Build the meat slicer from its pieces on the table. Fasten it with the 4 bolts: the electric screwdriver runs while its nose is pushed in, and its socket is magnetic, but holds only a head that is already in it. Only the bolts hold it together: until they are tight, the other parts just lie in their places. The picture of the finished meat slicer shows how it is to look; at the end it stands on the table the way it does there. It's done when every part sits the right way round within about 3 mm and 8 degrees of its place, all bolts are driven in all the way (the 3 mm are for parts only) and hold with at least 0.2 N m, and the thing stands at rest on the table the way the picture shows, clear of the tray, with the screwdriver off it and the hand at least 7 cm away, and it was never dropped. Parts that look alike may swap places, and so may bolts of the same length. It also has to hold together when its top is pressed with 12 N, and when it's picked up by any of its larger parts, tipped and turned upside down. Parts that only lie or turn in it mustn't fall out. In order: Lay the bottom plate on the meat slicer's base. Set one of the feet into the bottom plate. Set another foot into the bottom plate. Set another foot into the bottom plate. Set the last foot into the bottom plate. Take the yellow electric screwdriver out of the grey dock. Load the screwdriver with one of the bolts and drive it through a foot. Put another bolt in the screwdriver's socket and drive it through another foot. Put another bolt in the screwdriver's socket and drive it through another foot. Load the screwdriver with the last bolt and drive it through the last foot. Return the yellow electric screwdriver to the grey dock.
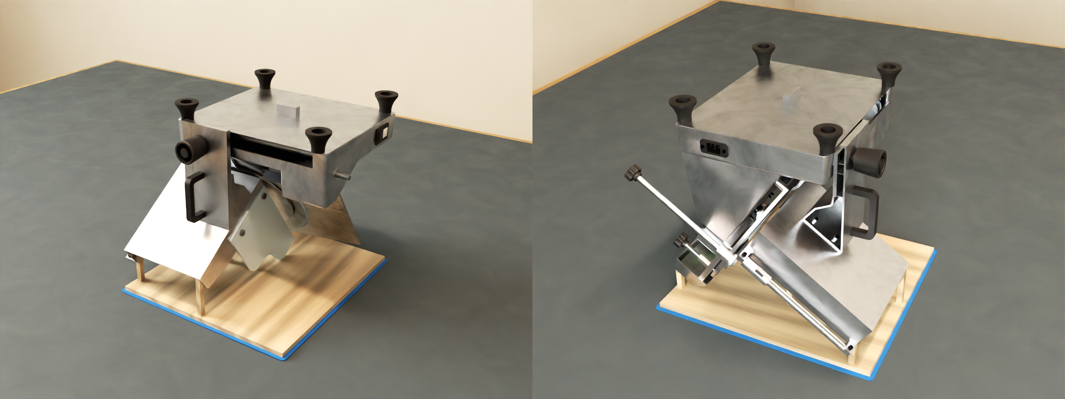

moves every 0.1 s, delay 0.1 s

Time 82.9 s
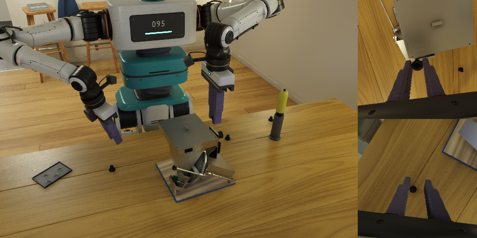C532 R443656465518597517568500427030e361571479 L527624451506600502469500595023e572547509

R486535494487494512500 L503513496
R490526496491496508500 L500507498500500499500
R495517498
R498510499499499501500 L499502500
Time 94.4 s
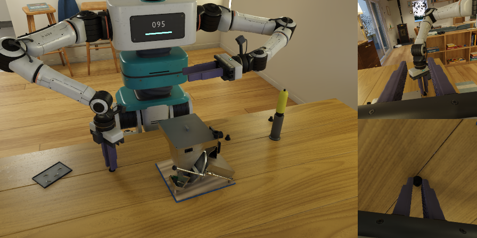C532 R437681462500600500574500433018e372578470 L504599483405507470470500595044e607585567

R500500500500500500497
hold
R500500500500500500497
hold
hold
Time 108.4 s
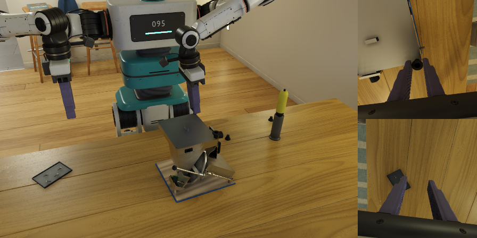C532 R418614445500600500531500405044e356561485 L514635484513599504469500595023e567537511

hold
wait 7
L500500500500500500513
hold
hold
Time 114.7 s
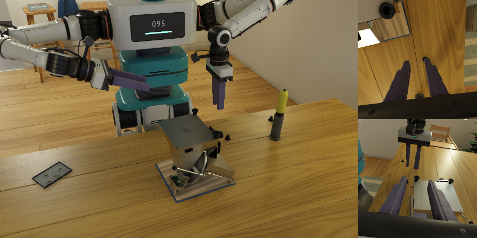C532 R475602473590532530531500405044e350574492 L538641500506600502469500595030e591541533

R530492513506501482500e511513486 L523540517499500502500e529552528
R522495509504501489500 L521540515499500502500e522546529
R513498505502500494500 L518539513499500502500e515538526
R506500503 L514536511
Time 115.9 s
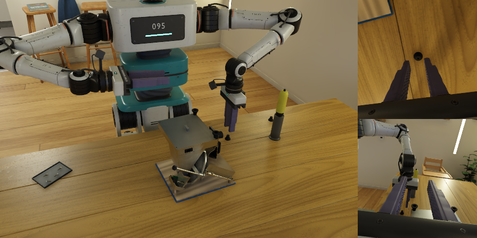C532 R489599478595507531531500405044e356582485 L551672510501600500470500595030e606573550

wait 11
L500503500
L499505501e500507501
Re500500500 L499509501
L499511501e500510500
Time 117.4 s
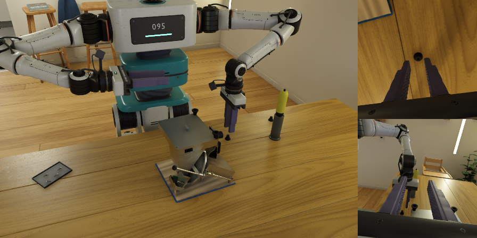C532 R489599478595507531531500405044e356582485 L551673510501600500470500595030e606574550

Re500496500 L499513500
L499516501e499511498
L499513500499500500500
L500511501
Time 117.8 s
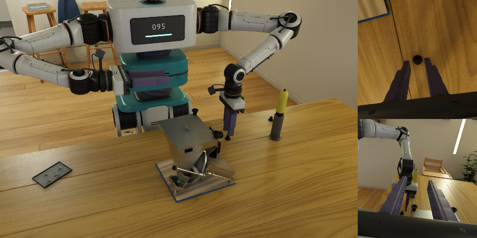C532 R489599478595507531531500405044e356581485 L550678510501600500470500595030e605577549

L501505499
L500503500
L500502501
hold
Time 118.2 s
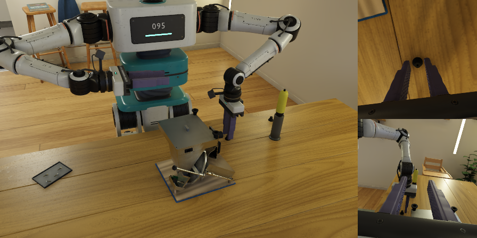C532 R489599478595507531531500405044e356581485 L551681510501600500470500595030e605579548

hold
L499500500500500500497
hold
hold
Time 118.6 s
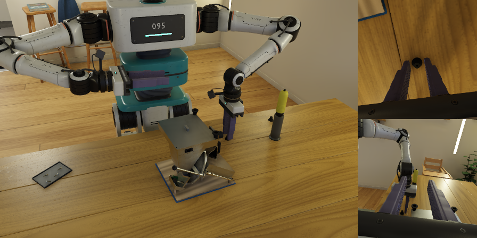C532 R489599478595507531531500405044e356581485 L550682511501600500469500595029e605579548

L500500500500500500497
hold
L500500500500500500497
hold
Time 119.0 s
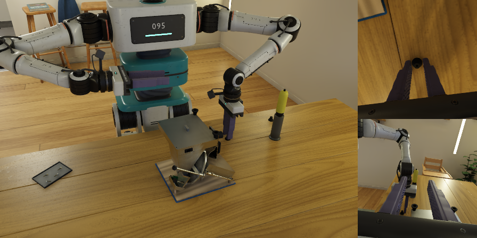C532 R489599478595507531531500405044e356581485 L550682511501600500469500595021e605579548

L500500500500500500497
hold
L500500500500500500497
hold
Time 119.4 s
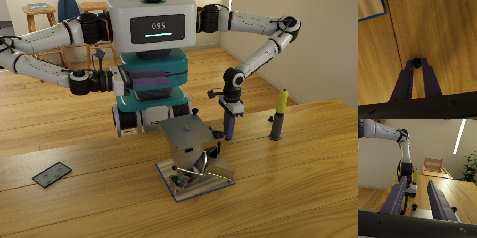C532 R489599478595507531531500405044e356581485 L550682511501600500469500595015e605579548

L500500500500500500497
hold
L500500500500500500497
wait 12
L500498500
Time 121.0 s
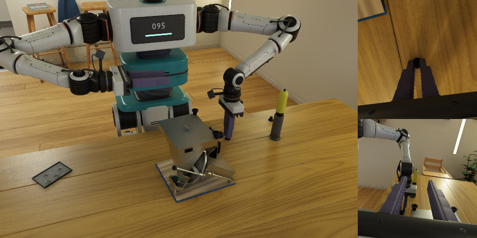C532 R489599478595507531531500405044e356581485 L550682511501600500469500595012e605579548

L500495499
L500488499500500502500
L498482498499500503500
L496473497497500507500
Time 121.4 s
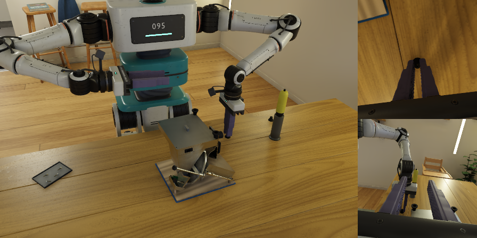C532 R489599478595507531531500405044e356581485 L550679510499600500469500595012e606578550

L492465497496500511500
L488459494495500516500
L484455492494500520500
L480452488493500524500
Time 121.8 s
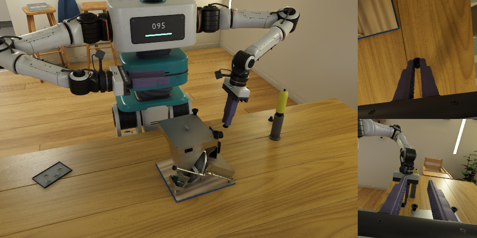C532 R489599478595507531531500405044e356581485 L547664509484599494469501595012e608575564

L478451486492500525500
L475451484491500526500
L472452483491500526500
L469452482492500526500
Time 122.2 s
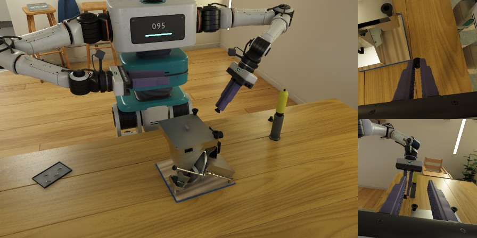C532 R489599478595507531531500405044e356581485 L536641503446582482469501595012e608575579

L468453480492500527500
L467455479491500527500
L468457478491500526500
L467459479491500526500e502499483
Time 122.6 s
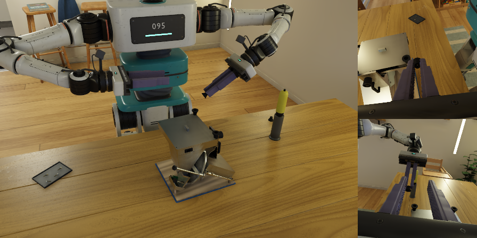C532 R489599478595507531531500405044e356581485 L524623496422557475470500595012e607575580

Re500501501 L467462480492500525500
L468468481493499522500
L469473482494499519500
R500500500 L474480486496500514500
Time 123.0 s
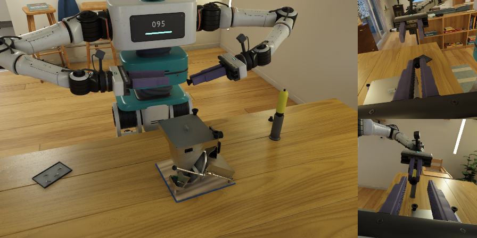C532 R488599478595507531531500405044e356581485 L508605486407520470469500595012e608576571

L480487490497500509500
L487492494498499505500
L492496497
hold
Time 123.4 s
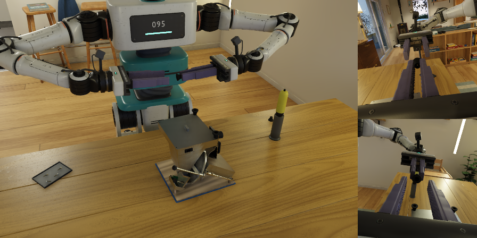C532 R488599478595507531531500405044e356581485 L500600482405508469469500595012e608580562

L499499500
hold
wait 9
R501500501
R503501502
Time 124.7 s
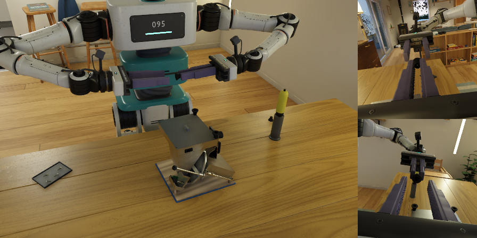C532 R488599478595507531531500405044e356581485 L499600482405507469469500595012e608580562

R507501503
R511501504
R513502504
R514502505
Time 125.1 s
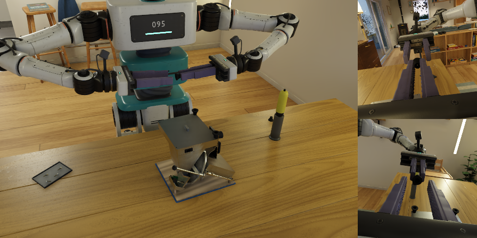C532 R492600480595507531531500405044e358582483 L499600482405507469469500595012e608580562

R512501504
R509501503
R506501502
R504500501
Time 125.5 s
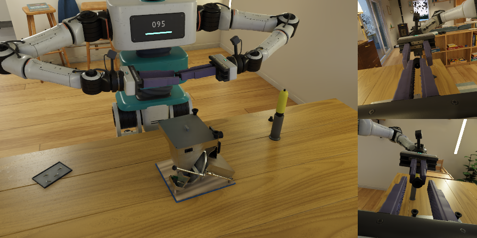C532 R497600481595507531531500405044e361584480 L499600482405507469469500595012e608580562

hold
R501500500
R500500500500500500497
hold
R500500500
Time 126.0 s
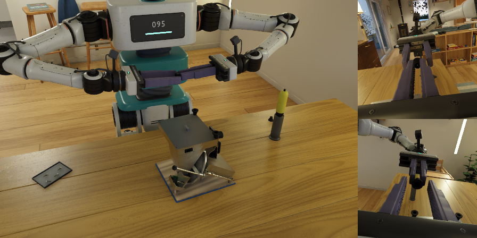C532 R498600481595507531531500405044e362584479 L499600482405507469469500595012e608580562

R500500500500500500497
hold
R500500500500500500497
hold
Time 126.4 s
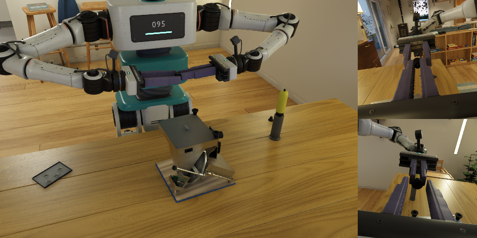C532 R498600481595507531531500405035e362584479 L499600482405507469469500595012e608580562

R500500500500500500497
hold
R500500500500500500497
hold
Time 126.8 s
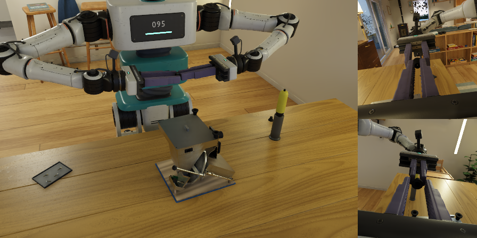C532 R498600481595507531531500405029e362584479 L499600482405507469469500595012e608580562

R500500500500500500497
hold
R500500500500500500497
hold
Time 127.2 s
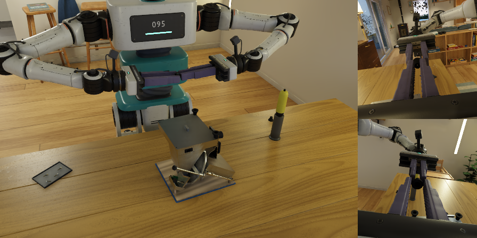C532 R498600481595507531531500405023e362584479 L499600482405507469469500595012e608580562

R500500500500500500497
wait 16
L500500500500500500518
hold
hold
hold
hold
hold
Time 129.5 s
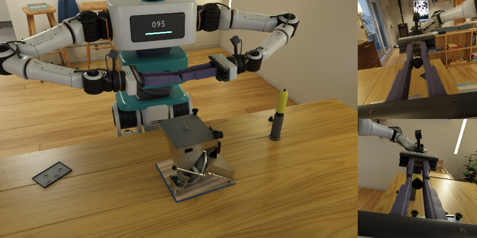C532 R498600481595507531531500405023e362584479 L499600482405507469469500595030e608580562

hold
R499500500 L502500501
R497500499 L505500502
R494502498499500503500 L509500503
R492506496497500508500 L513500505
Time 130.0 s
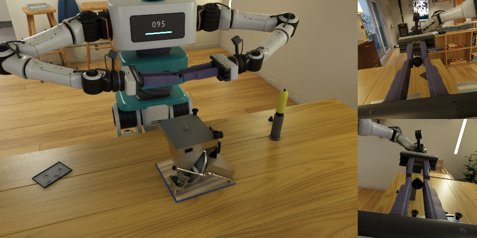C532 R497601481595508531531500405023e361584479 L501600482405507469469500595030e608580563

R491510496495500514500 L521502508501500498500
R490513495493500520500 L528504512501501496500
R491516494491500526500 L534508517502501492500
R492519493490499531500 L538514520504500489500
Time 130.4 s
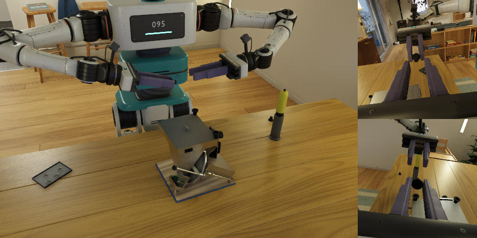C532 R493605479590532529531500405023e360574480 L511601487405512470470500595030e608578571

R491521492489500535500 L540518523505500487500
R490521491488501536500 L541521525505500484500
R489520491488501536500 L542523525506500483500
R488519491488500536500 L543524524506501483500
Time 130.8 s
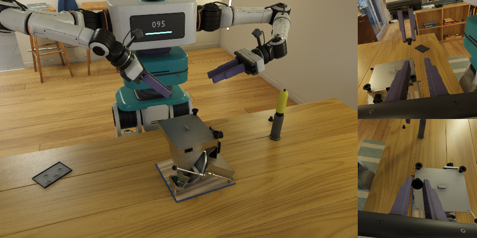C532 R489614476562576521531500405023e372550474 L529609497411534470469501595030e606575587

R489518491488500535500 L542526524506501482500
R489517491488501534500 L541528524506501482500
R490515493489500531500 L540527525506500482500e493501518
R492515495491500526500 L541526526507500482500
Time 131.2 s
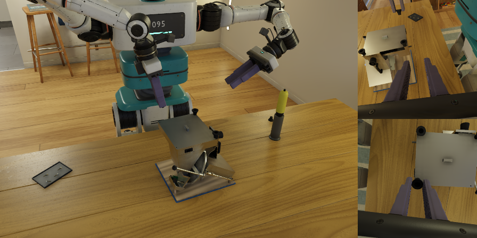C532 R484622472515599505531500405023e400528473 L547620507422558475469500595030e603573598

R494514497493500519500e549490506 L540527526506500482500
R495512498495500512500 L539528527506501483500e493498515
R497509499498500506500 L538529528506501483500
R498506500 L539530527506500482500
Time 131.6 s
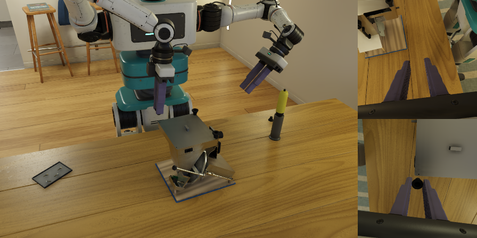C532 R481628471489599496530500405023e422524475 L565632519440578480469500595030e599573606

R500502500500500501500 L539530527506500482500
R500501500 L538531528506500482500e493498511
L538531527506500482500
L538530525506500482500
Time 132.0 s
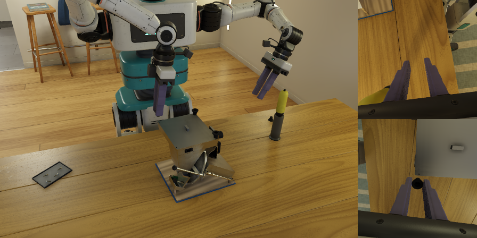C532 R481629471487599496530500405023e424525475 L582646530463592487469500595030e596572612

L536531525507500483500
L535531524506500483500
L532531522505500485500
L528529520504500487500e500499500
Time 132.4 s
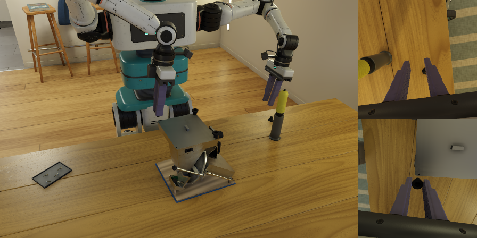C532 R481629471487599496530500405023e424524475 L598659541487599496469500595030e594569614

L522526515503500490500
L515521509502500493500
L508515506502500496500
L504508503
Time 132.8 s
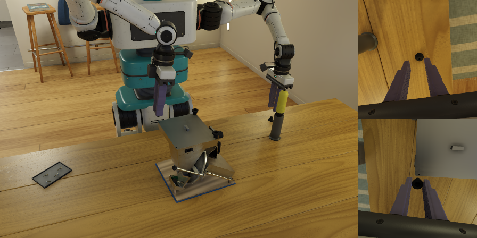C532 R481629471487599496530500405023e424524475 L606670547499600500469500595030e595568613

L502504501
L501502500
hold
hold
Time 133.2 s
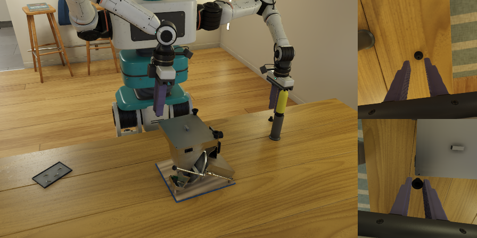C532 R481629471487599496530500405023e424524475 L607671547500600500469500595030e595569612

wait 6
R500501500
R501502500
R502505500
R502508500
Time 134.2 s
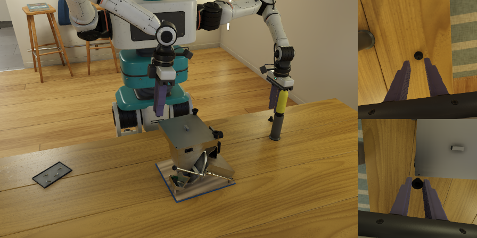C532 R481629471488599496530500405023e425524475 L607671547500600500469500595030e595569612

R502509500
R502509500
R501508500
R500507500
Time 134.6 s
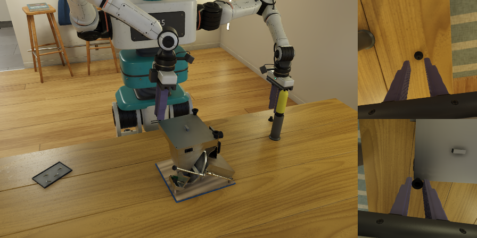C532 R482633471487599496530500405023e427526474 L607671547500600500469500595030e595569612

R500504500
R500502500
hold
hold
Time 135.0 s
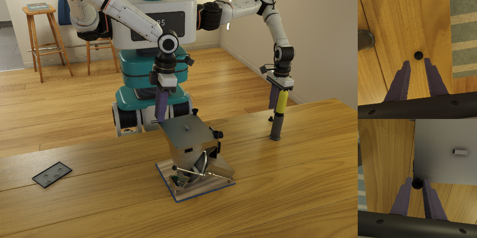C532 R482635471487599496530500405023e428527473 L607671547500600500469500595030e595569612

hold
R501500500
hold
hold
hold
R500500500500500500513
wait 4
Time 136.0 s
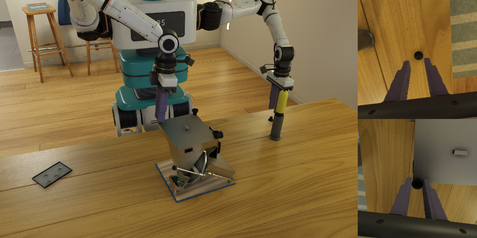C532 R482635471487599496530500405023e428527473 L607671547500600500469500595030e595569612

hold
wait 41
R499498500
R499495500500500499500
R501490500500500498500
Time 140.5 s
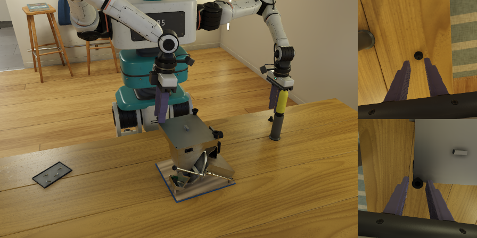C532 R482635471487599496530500405036e427526473 L607671547500600500469500595030e595569612

R502487500501500496508
R502484501503500491500
R503483503506500484500
R504482504508500477500
